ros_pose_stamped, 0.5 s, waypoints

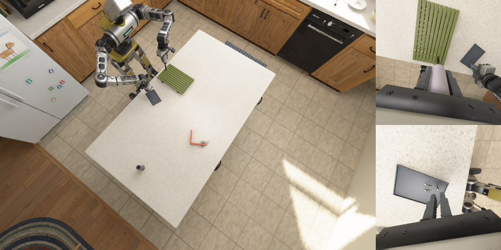R 403 -242 59, 0 3 -100, -99 -17 0, 10. L 461 -9 294, 0 -1 -100, -7 -100 1, 34. Base. Camera 1066 -690 1364, -13 27 -95, 85 53 4
right_pose: {position: {x: 0.4026, y: -0.2418, z: 0.0587}, orientation: {x: -0.763, y: 0.646, z: 0.010, w: 0.010}}
right_gripper: {position: 0.0100}
left_pose: {position: {x: 0.4611, y: -0.0092, z: 0.2936}, orientation: {x: 0.999, y: -0.033, z: -0.002, w: 0.005}}
left_gripper: {position: 0.0338}
base: {forward: 0.0000, left: 0.0000, turn_left: 0.000}

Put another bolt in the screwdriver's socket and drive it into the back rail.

right_pose: {position: {x: 0.4000, y: -0.2478, z: 0.0331}, orientation: {x: -0.768, y: 0.640, z: 0.002, w: -0.004}}
left_pose: {position: {x: 0.4609, y: -0.0092, z: 0.2944}, orientation: {x: 0.999, y: -0.032, z: -0.002, w: 0.005}}
left_gripper: {position: 0.0238}
